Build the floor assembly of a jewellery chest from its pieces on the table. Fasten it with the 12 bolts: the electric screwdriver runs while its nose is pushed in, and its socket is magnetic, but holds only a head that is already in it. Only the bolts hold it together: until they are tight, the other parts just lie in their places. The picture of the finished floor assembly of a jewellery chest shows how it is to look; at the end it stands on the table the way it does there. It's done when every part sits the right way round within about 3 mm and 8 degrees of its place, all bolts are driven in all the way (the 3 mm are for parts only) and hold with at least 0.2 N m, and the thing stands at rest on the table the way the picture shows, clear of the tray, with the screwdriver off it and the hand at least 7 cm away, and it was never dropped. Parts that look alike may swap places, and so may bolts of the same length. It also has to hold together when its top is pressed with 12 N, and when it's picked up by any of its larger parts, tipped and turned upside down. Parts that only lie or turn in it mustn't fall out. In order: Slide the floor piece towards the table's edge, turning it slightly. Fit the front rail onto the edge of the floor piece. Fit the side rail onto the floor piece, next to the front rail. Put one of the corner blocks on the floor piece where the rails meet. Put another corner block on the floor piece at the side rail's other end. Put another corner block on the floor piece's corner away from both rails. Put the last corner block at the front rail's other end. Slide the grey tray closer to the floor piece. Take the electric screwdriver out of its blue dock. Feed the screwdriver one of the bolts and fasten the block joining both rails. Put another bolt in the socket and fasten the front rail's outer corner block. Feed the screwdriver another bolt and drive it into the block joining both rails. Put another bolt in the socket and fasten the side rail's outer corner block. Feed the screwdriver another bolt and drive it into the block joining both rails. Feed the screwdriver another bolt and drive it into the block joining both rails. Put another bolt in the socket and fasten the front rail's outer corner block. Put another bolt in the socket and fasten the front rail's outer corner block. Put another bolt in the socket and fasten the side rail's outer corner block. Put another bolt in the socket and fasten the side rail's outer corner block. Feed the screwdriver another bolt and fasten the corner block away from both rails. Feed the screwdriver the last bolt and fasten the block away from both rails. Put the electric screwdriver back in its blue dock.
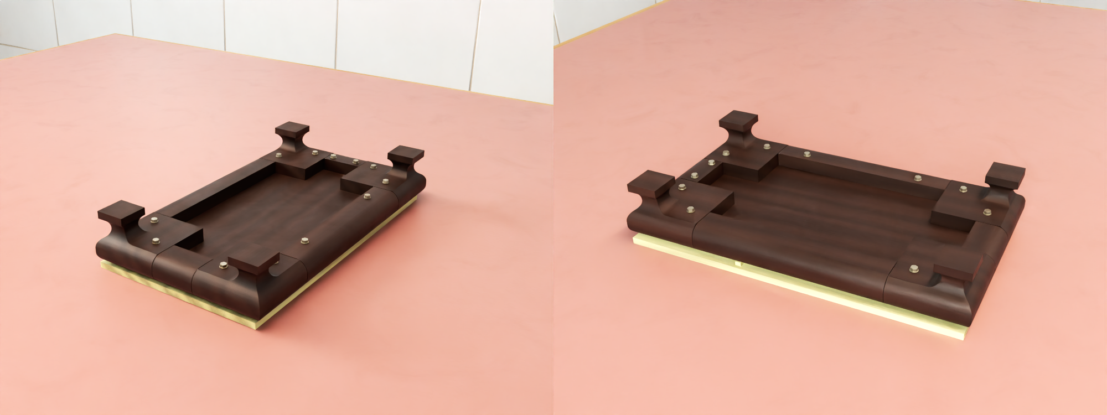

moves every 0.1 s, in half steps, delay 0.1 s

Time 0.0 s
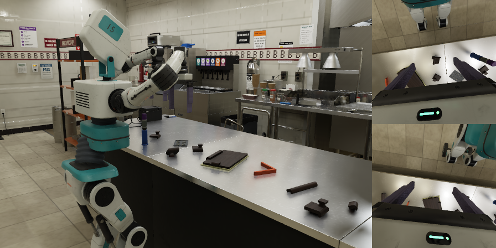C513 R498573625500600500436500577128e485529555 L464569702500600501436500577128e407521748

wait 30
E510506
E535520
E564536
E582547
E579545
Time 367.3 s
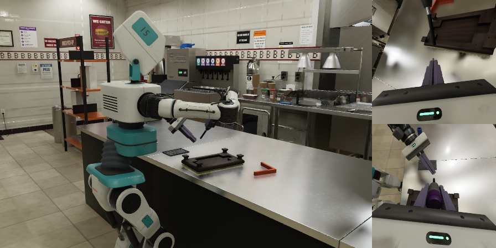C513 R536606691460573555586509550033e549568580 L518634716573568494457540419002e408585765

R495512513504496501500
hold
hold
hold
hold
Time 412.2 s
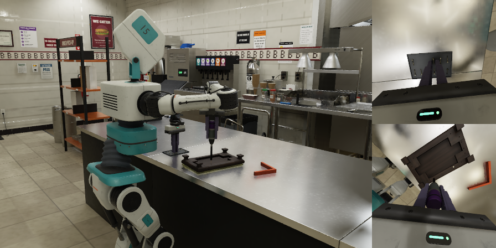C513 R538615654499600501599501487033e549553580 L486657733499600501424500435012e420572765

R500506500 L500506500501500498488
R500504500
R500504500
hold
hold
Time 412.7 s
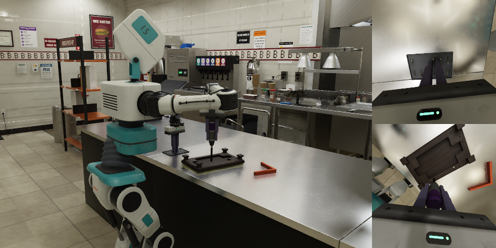C513 R538617655499600501599501487033e549554581 L486658733500600501424501435002e420573765

hold
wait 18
L500496500
R500502500 L503486499498500499500
R500504500 L508476496498498495500
R498506499 L518470491498496487500
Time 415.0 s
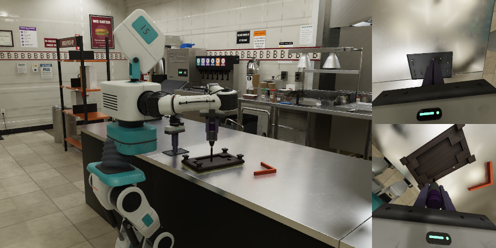C513 R538617655499600501599501487033e549554581 L486657733500600500424500435002e420573765

R498506499 L531466485497494478500
R500508500 L541466479494494470500
R500508500 L549468475493492466500
R500508500 L552470472492492463500
R498512499 L555470471492492461500
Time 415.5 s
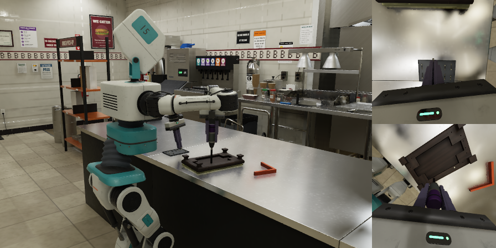C513 R538619655499600501599501487033e549555581 L495648728522598497430514430002e415572766

R501512498 L553472470492490461500
R501510498 L552470472492490461500
L552470472492492461500e485518499
L552468474492492461500
R498510499 L548468479494492464500
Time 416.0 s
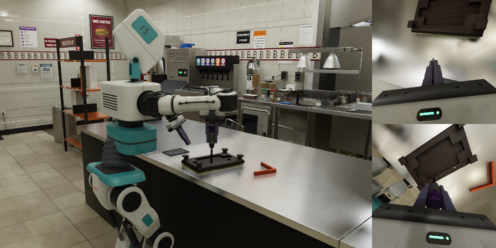C513 R538620655499600501599501487033e549556580 L510640720555583494444532423002e410576766

L541472480494492470500
L533480484495494477500
R500510500 L520488490497496484500
L508494494
hold
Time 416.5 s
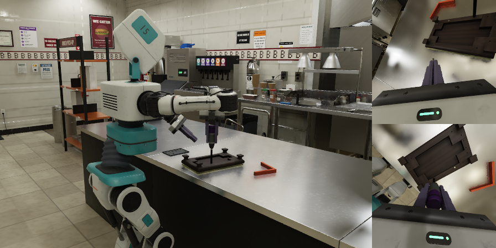C513 R538621655500600501599500487033e549556581 L519633716575566495459540418002e409583765

R500510500
hold
R500510500
hold
R500510500500502500500
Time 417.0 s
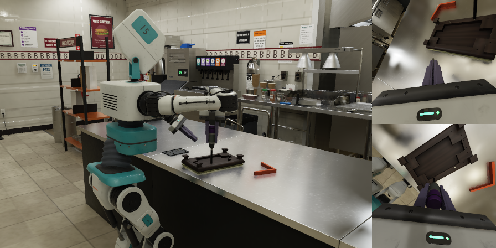C513 R538621655500600500599500487033e549556581 L519633715575566495459540418002e409584765

hold
hold
hold
R501510498
hold
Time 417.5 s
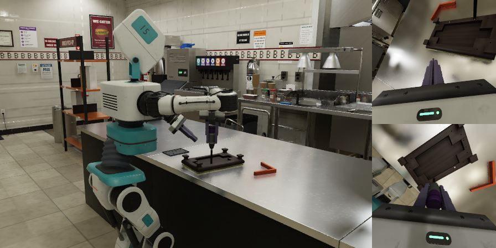C513 R538621655500600500599500486033e549556581 L519633715575566495459540418002e409583765

hold
R500510500
hold
R498510499
hold
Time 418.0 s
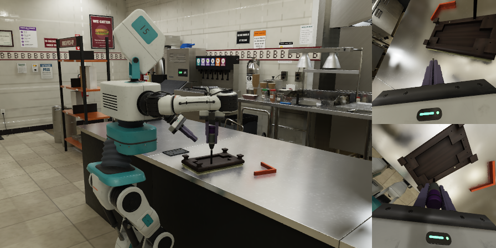C513 R538621655500600500599500486033e549556581 L519633715575566495459540418002e409583765

hold
hold
hold
R500510500
hold
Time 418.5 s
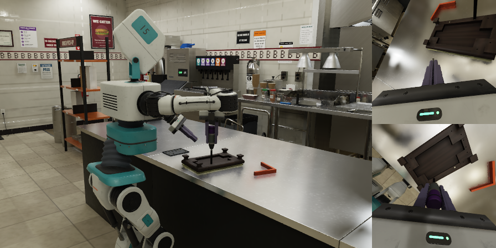C513 R538621655500600500599500486033e549556581 L519633715575566495459540418002e409583765

R498510499
R499510497
hold
hold
R498510499
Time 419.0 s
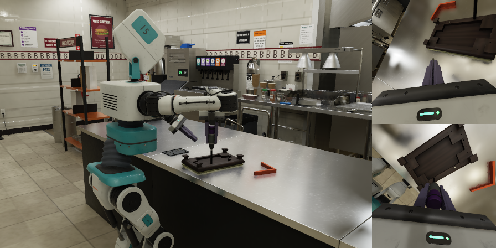C513 R538621655500600501599500486033e549556581 L519633715575566495459540418002e409583765

hold
hold
R501510498
hold
hold
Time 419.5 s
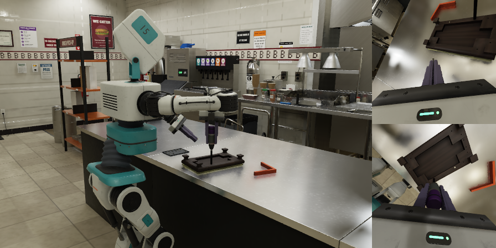C513 R538622655500600501599500486033e549556581 L519633715575566495459540418002e409583765

hold
R500510500
hold
hold
hold
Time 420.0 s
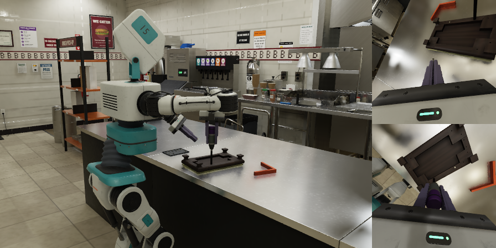C513 R538622655500600500599500486033e549556581 L519633715575566495459540418002e409583765

R501510498
hold
hold
hold
hold
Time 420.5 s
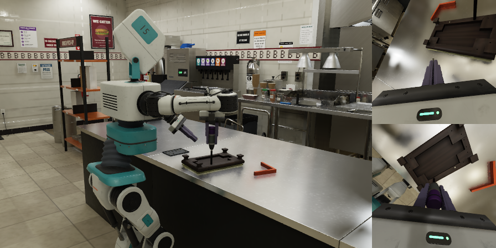C513 R538622655500600501599500486033e549556581 L519633715575566495459540418002e409583765

hold
hold
hold
hold
hold
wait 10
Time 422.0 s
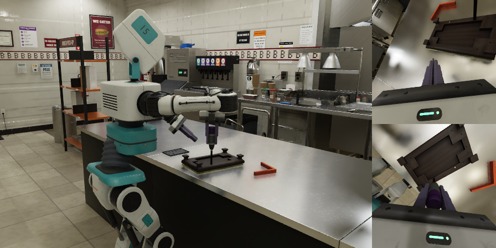C513 R538622655500600501599500486033e549556581 L519633715575566495459540418002e409583765

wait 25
R500508500500498500500
R500504500
R500498500500496500500
R500494500
R500488500
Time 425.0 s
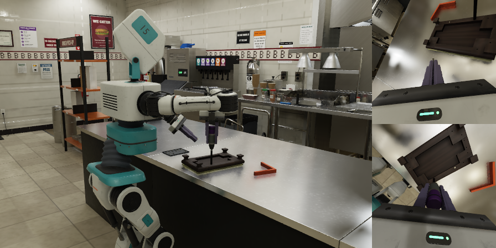C513 R538621655500600500599500488033e549556581 L519633715575566495459540418002e409583765

R500478500
R499464502502498501500 L500500500
R498462512508494503500
R501466522513488505500
R500474536521482507500
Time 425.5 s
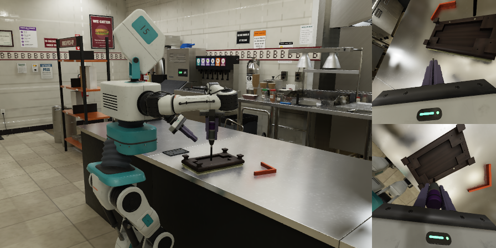C513 R538615656499600503599502490033e549554580 L520633715575566495459540418002e409583765

R499480552530476511500
R500484561536470513500
R500486566538468511500
R500488568540468512500
R497488569540468514500
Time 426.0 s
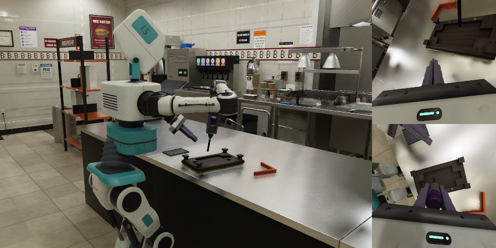C513 R538610670485595529598511516033e548558577 L520633715575566495459540418002e409584765

R496488566540470514500
R495488562538470511500
R493492557535474510500e503526516
R491500550527478507500 Le499496502
R491504537518486504500
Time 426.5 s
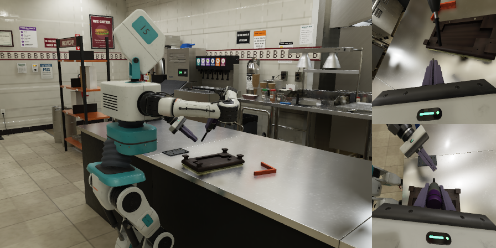C513 R537608688463577552588511547033e549566579 L520633715575566495459540418002e409584765

R492506523509492503500
R494506511
R499502504502500501500
hold
hold
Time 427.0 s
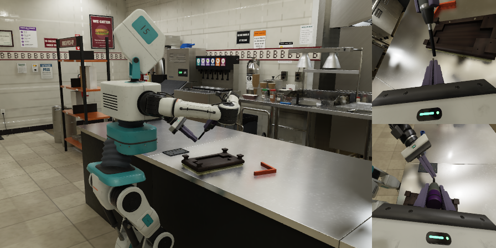C513 R535609694456571556583508554033e549569583 L520633716575566495459540418002e409583765

hold
R500498500
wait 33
R500498500499502502500
R496494505492512510500
R492492510484526520500
R493494508477536528500
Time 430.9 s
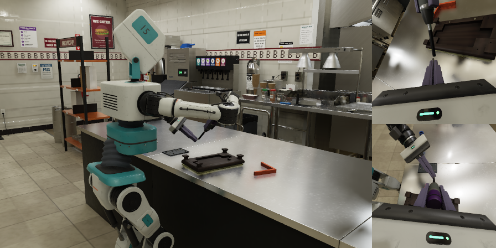C513 R535609694456571556585512551033e549569583 L520633715575566495459540418002e409583765

R494500504473544535500 L500498500
R497500501472548539500
R497500501472548539500
R500500500472548539500
R500498500472548537500
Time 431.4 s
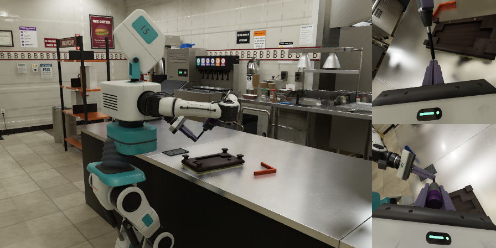C513 R533609696456570556587549506033e550566584 L520633716575566495459540418002e409583765

R500500500473546535500
R498500499473542535500
R500500500476538532500
R499500502481530525500
R499500502496506505500
